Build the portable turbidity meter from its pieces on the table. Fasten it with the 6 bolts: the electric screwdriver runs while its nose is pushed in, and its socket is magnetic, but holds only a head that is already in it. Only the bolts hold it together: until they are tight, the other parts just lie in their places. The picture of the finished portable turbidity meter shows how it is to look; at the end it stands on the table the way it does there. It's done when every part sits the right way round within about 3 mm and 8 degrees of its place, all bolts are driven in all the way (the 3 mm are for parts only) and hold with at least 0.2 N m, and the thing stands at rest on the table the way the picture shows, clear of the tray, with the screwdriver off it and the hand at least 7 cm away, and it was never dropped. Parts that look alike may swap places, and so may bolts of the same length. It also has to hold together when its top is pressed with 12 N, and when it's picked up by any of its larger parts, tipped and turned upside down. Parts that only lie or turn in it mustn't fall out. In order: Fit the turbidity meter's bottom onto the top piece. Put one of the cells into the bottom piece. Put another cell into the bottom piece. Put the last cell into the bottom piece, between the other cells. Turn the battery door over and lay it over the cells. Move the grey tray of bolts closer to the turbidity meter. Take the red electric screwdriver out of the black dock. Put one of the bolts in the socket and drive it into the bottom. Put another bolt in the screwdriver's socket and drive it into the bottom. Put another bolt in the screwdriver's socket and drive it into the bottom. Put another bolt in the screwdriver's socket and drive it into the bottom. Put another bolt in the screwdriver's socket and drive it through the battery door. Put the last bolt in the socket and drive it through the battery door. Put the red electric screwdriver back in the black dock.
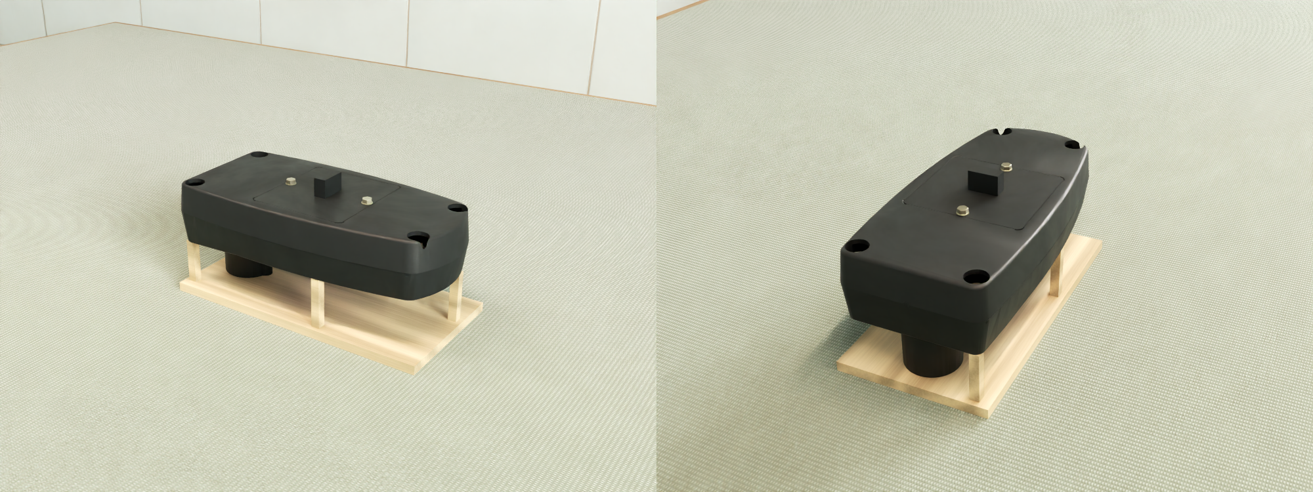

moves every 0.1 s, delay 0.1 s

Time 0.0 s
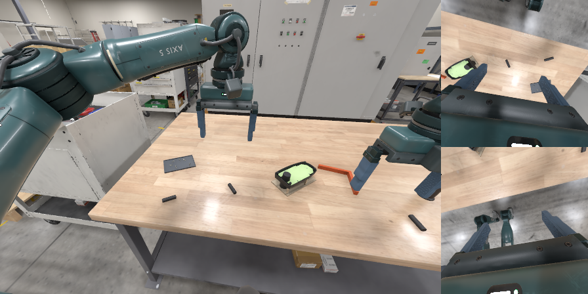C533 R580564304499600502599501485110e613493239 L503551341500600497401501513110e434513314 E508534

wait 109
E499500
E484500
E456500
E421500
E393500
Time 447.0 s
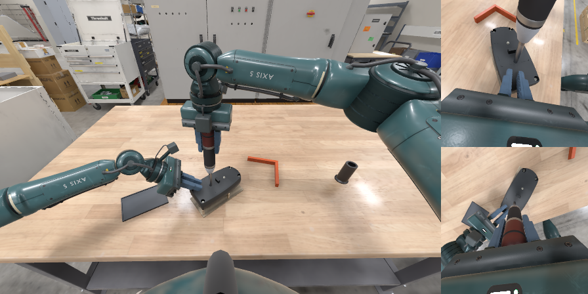C539 R489572335499600503598501483034e561523310 L481605335579560513518499402012e382567280 E500539

L499507499
hold
hold
R501507500 L500508499
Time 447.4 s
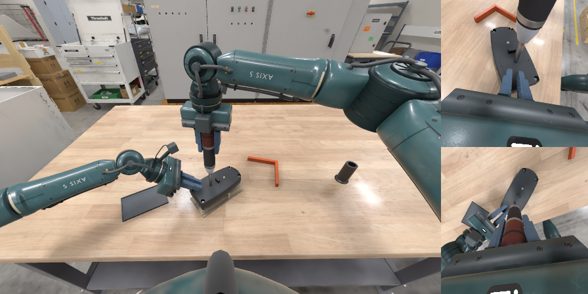C539 R488572334499600503598501482034e561523310 L481605335579560513518499402012e382567279 E500539

hold
hold
R500506501 L499507499
hold
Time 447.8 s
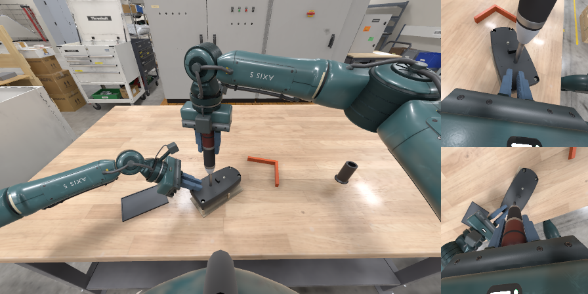C539 R489573334499600503599501483034e561523310 L481605335579560513518499402012e382567280 E500539

hold
hold
hold
hold
Re499522504 Le510533489
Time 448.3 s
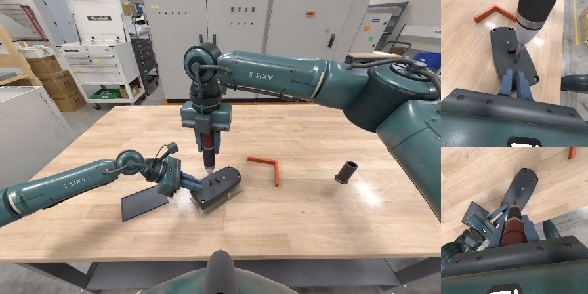C539 R488572334499600503598501483034e561523310 L481605335579560513518499402012e382567280 E500539

hold
hold
hold
hold
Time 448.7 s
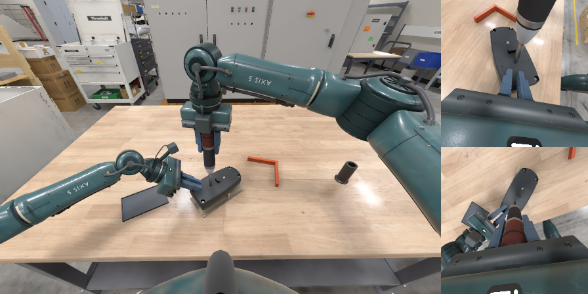C539 R488573334499600503598501483034e560528311 L481605335579560513517499402012e384575277 E500539

hold
hold
hold
hold
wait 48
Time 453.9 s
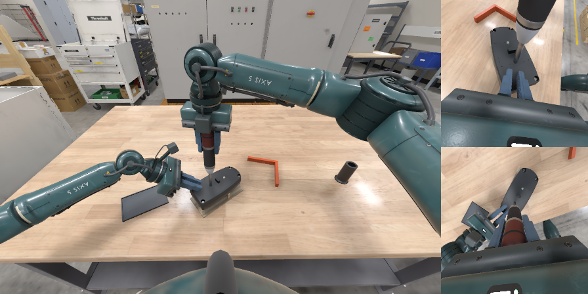C539 R488573334499600503598501482034e560528311 L481605335579560513517499402012e384575277 E500539

hold
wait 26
R501505500
R501499500
R501491500
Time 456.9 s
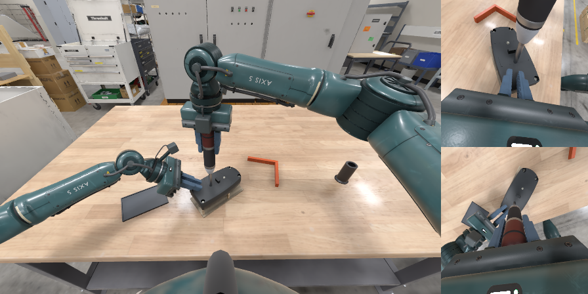C539 R489572334499600503598501482034e560528311 L481605335579560513517499402012e384575277 E500539

R501483500
R505473500499503499500 L499505499
R514471503500509500500e510476494 L500499498
R526473506500514500500 L499489499499500503500
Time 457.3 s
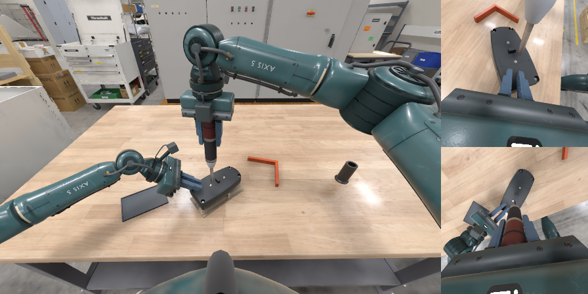C539 R490564334500600502598500479034e560525310 L481605335579560513517499402012e384575276 E500539

R538478507500515500500 L497473500499499505500
R544485506500515500500e536489490 L491463501498498509500
R546489508500514500500e537485486 L483460500498498512500
R546491508500513500500 L475461499497498514500
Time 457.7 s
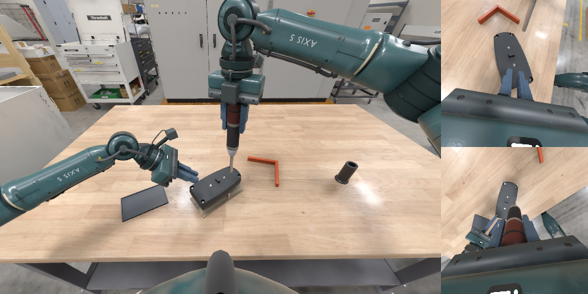C539 R507556337500600502591501458034e572517306 L478593335572568513520498402012e383569279 E500539

R547492508500513500500 L469462500496497516500
R548494509500513500500 L466464502496497518500
R547495510500513499500e529499486 L463466502496497518500
R546496509500513499500 L460468502495497519500
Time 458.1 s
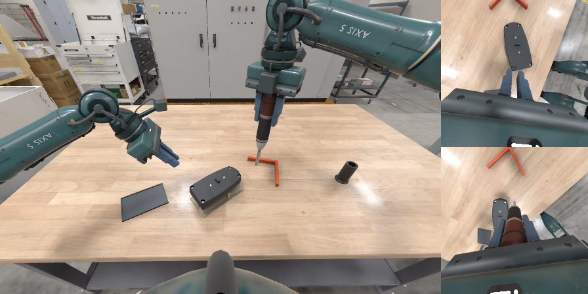C539 R527553341500600502581501441034e587516300 L465577335552584512524499403012e382556284 E500539

R546496508500512500500 L457469501494497520500
R547497507500512500500 L456471500494497521500
R547498506500512500500 L456473500493497521500e504469507
R546499506500512500500 L460477500493496521500e503464504
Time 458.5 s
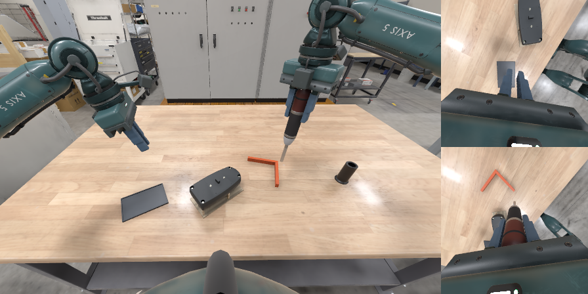C539 R548553345501600501568501427034e598517293 L446564336524597507530500404012e382545287 E500539

R546500507500512499500e517504485 L472485500495497517500e504469503
R546502507500513499500 L483494500496498512500e504480502
R546502508500513500500 L492498500497499506500
R546499508501512500500 L498498500499500502500
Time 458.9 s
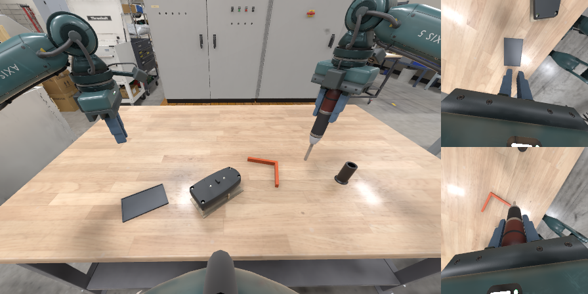C539 R568554348501600501553500415034e607519287 L436558336502600501534500406012e384533288 E500539

R547501507500512499500
R547503507500513500500
R547504508500513500500e507501492
R548505508500513499500
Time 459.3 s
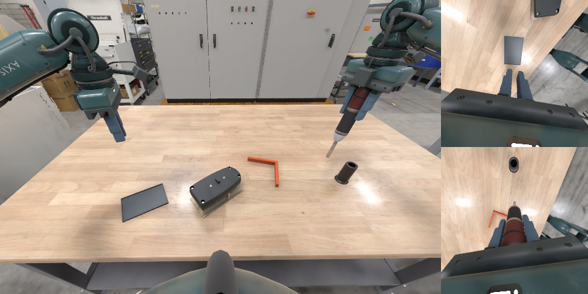C539 R589555352501600501535500406034e611521283 L436558336502600500534500406012e384532289 E500539

R547507508500514499500
R545510508501514500500
R542514508501515500500
R535515506500514499500
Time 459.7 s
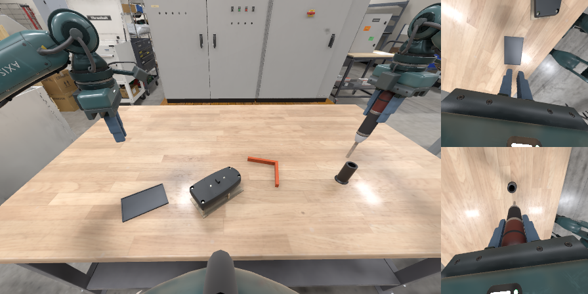C539 R610559356501600501515501401034e613523282 L436558336502600500534500406012e384532289 E500539

R522512504500511499500
R511508503500507499500
R504503501500503500500
R501500500
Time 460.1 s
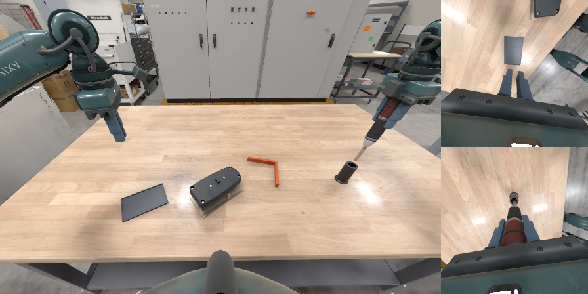C539 R619564357502600500500500400034e612525283 L436558336502600500534500406012e384532289 E500539

hold
hold
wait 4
R499503500
R498510501501500499500
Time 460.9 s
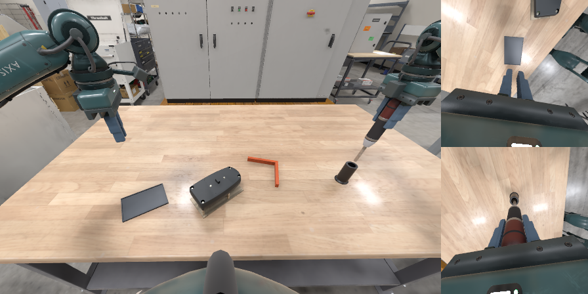C539 R619565357502600500500500400034e612525283 L436558336502600500534500406012e384532289 E500539

R498518501
R498524500
R499527500
R500528500
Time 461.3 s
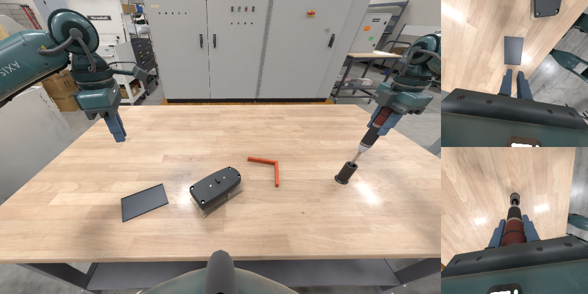C539 R619572358503600501500501400034e614528282 L436558336502600500534500406012e384532289 E500539

R500527500
R500525500
R500519500
R500512500
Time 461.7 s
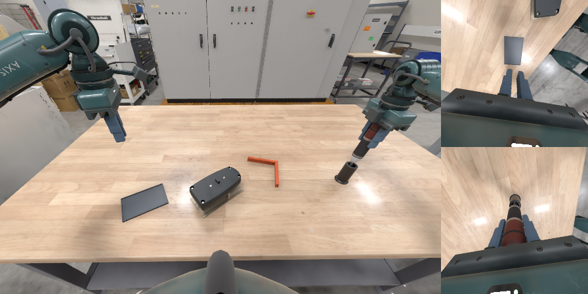C539 R619585358503600501500501400034e615533281 L436558336502600500534500406012e384532289 E500539

R500508500
R499506500
R499504501501500500500
hold
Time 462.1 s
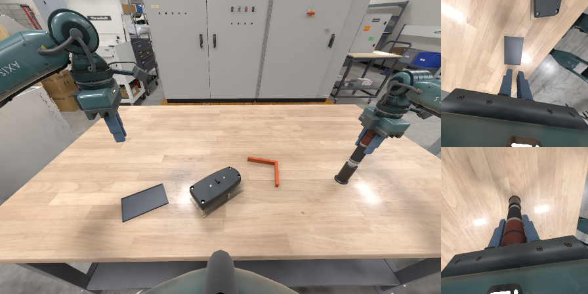C539 R619589358503600500500500400034e615535281 L436558336502600500534500406012e384532289 E500539

hold
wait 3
R499502502501500500519
hold
hold
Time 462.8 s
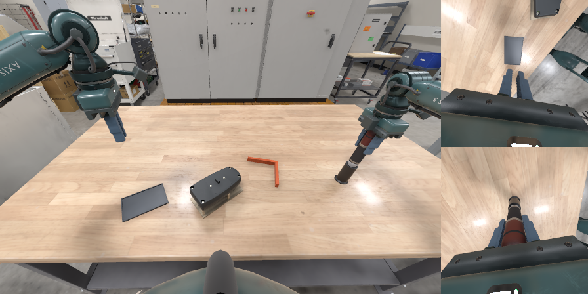C539 R619590358504600500500500400034e615535281 L436558336502600500534500406012e384532289 E500539

hold
R500500499
R500497499
R500492500
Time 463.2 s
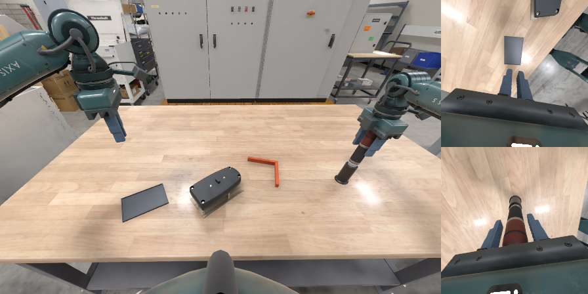C539 R619590358504600501500501400053e616535281 L436558336502600500534500406012e384532289 E500539

R500482500
R500473500
R500467499
R500465500501500501500
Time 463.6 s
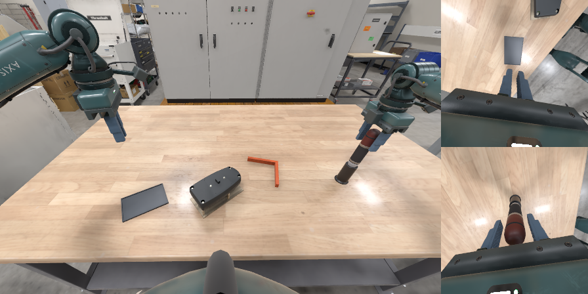C539 R619583358504600501500501400053e615533281 L436558336502600500534500406012e384532289 E500539

R500465500e495483502
R500466499
R500472500
R500482501
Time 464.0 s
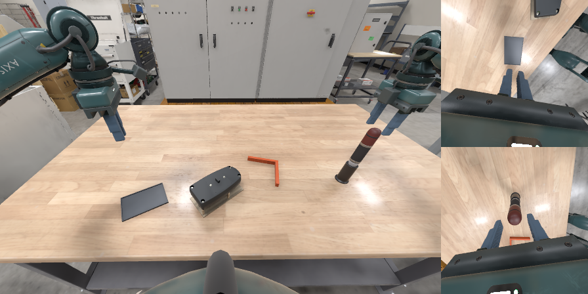C539 R619567358503600502500502400053e614525282 L436557336502600500534500406012e384532289 E500539

R500492501
hold
hold
hold
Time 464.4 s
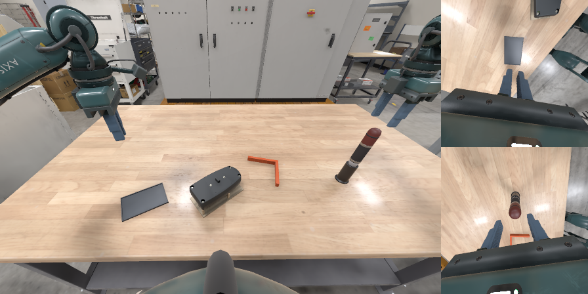C539 R619562358503600502500502400053e612523283 L436557336502600500534500406012e384532289 E500539

hold
hold
hold
hold
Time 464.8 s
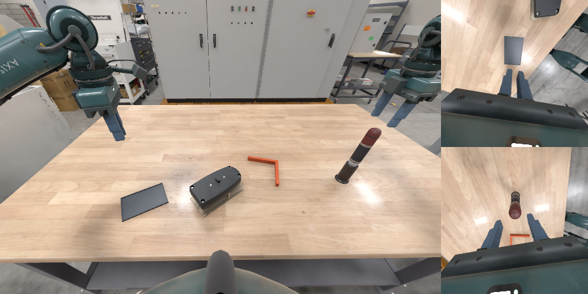C539 R619562358503600502500502400053e612523283 L436557336502600500534500406012e384532289 E500539

hold
hold
hold
hold
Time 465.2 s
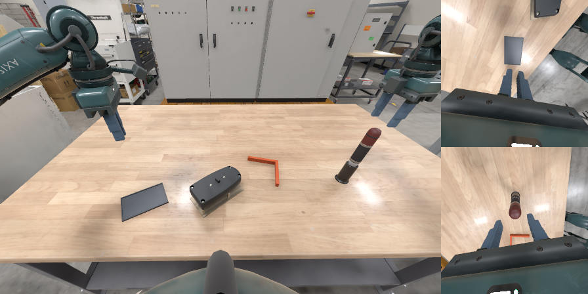C539 R619562358503600502500502400053e612523283 L436557336502600500534500406012e384532289 E500539

done
